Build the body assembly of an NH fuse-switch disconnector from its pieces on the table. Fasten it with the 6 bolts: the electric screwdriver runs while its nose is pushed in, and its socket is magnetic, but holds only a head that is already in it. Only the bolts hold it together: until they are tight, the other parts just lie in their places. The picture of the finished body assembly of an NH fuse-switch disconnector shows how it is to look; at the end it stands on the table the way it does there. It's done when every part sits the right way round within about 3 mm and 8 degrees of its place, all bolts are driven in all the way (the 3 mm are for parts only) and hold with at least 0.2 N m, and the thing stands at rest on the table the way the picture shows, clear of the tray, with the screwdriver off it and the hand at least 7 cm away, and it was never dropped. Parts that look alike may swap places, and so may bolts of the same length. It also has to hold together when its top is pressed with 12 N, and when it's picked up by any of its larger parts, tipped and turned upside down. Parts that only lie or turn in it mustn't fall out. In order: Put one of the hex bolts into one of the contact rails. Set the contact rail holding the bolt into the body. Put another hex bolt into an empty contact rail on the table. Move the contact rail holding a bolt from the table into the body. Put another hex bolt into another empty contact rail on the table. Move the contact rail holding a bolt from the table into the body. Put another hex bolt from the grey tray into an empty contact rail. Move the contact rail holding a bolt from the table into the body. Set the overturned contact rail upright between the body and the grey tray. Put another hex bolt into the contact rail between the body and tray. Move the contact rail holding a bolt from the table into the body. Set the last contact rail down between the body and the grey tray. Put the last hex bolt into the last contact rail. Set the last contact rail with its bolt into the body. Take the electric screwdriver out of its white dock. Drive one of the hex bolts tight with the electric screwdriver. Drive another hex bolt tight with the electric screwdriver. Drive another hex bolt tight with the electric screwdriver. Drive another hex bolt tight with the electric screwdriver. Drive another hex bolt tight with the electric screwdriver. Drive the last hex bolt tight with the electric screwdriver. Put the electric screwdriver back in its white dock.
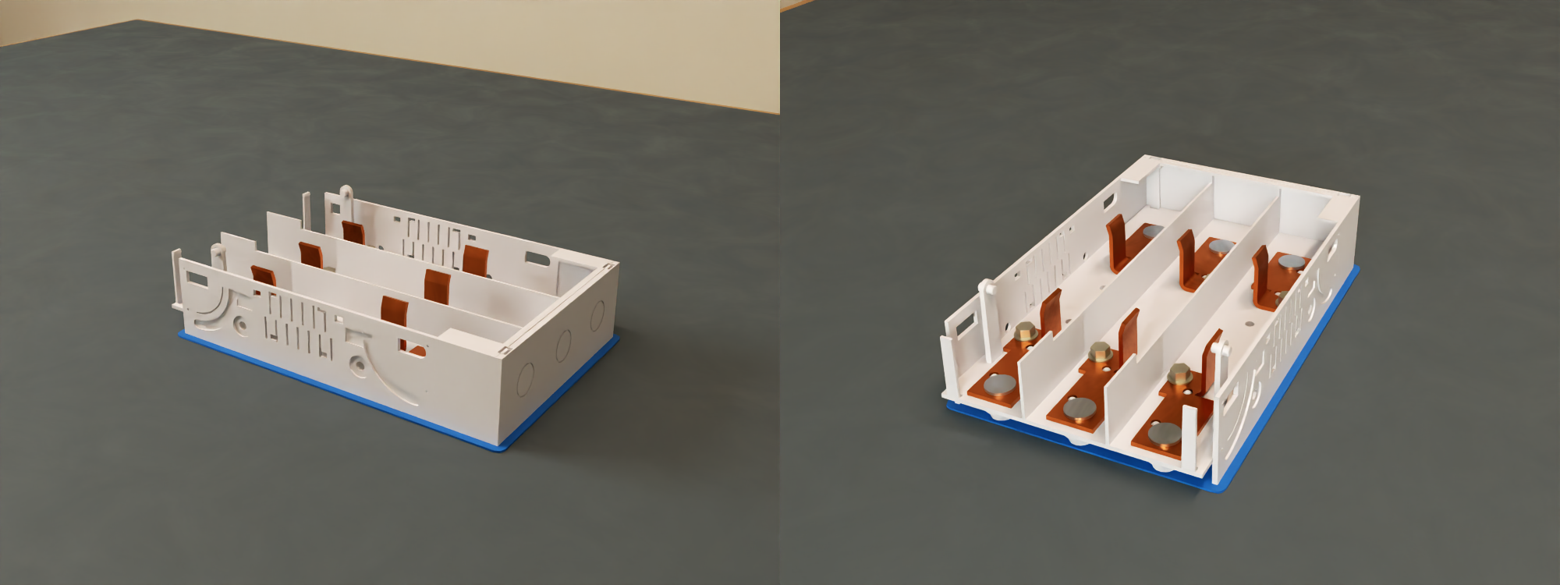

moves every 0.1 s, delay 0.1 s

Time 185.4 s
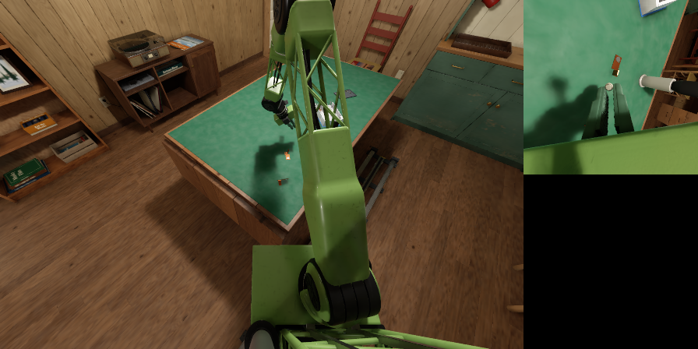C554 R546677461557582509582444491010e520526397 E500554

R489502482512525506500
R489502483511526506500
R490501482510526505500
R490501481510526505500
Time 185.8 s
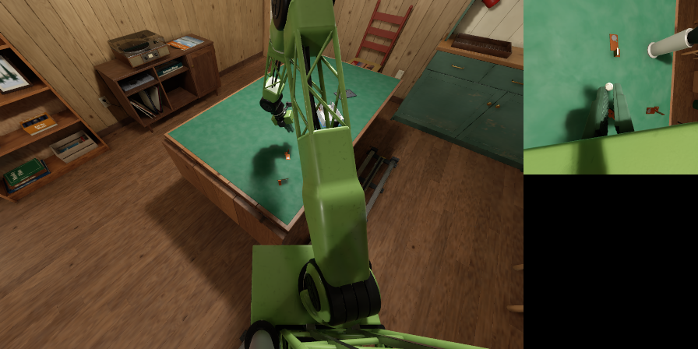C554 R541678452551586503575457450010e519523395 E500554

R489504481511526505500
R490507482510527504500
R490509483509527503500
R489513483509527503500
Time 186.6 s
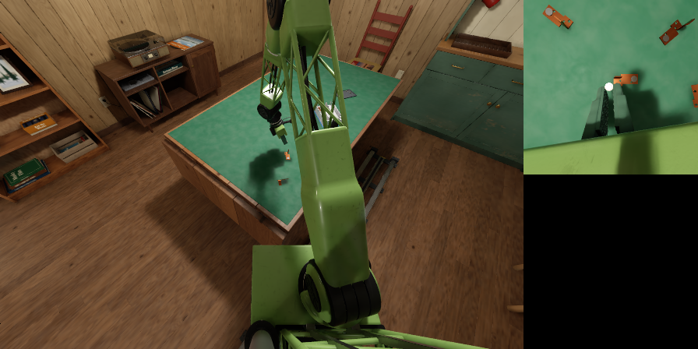C554 R531687436539592493514486402010e516524395 E500554

R495507493503511501500
R498503496502506501500
hold
R500501499
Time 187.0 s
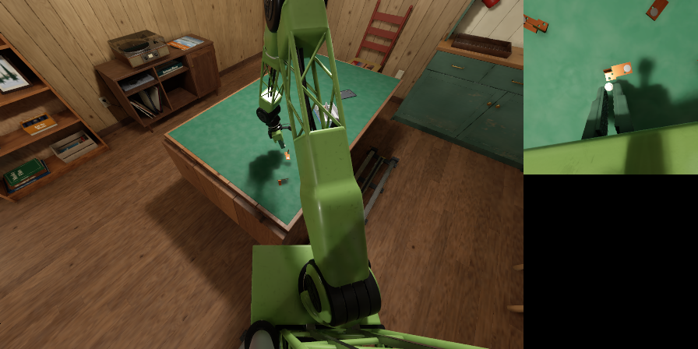C554 R528690434537593491500491400010e515525395 E500554

hold
R500500500
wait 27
R500501500
R503510501504500500500
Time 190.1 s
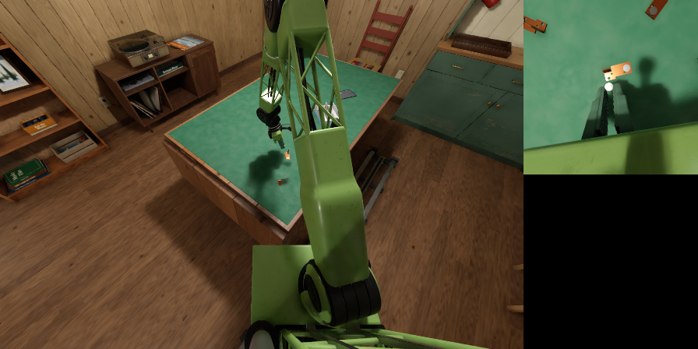C554 R528690433537593491500491400010e515525396 E500554

R506520501508500500500
R505522500506499500500
R502516499
R501509499501500500500
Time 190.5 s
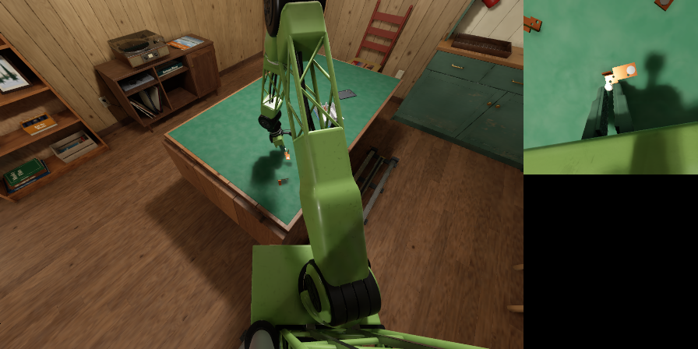C554 R530698434537593499500498400010e515530399 E500554

hold
hold
R500500500
hold
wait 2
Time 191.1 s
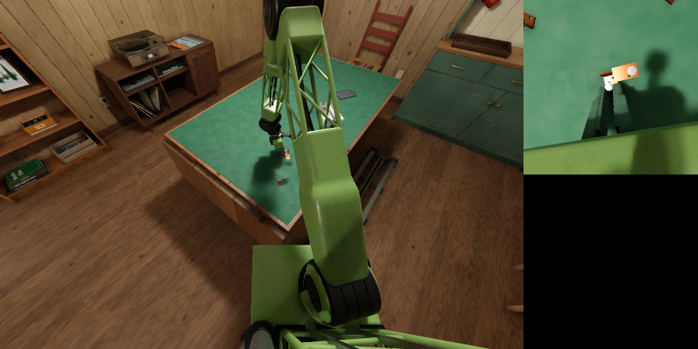C554 R530700433537593499500499400010e515530400 E500554

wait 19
R500501500
R501503501
R501504501
R501504500
R501502500
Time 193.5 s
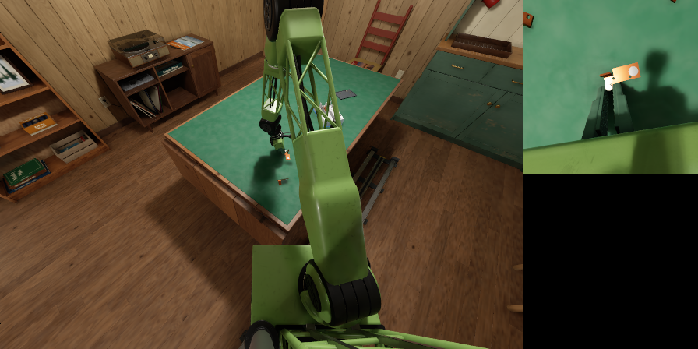C554 R531701434537593499500499400010e515532401 E500554

R502501500
hold
R502501500
hold
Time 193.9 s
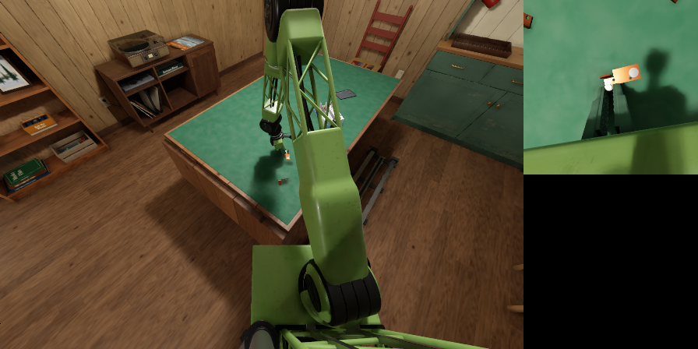C554 R531701434537593499500499400010e516532401 E500554

R500501500
hold
hold
R499501500
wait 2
